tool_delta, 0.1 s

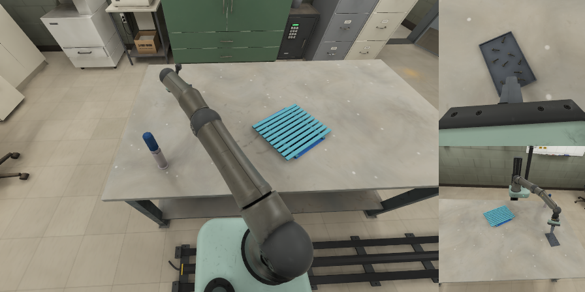R -204 622 803, 8 82 57, 99 0 -15, 0. Base. Camera 670, 0 82 57, 100 0 0

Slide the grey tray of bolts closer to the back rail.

R488499516500500500500
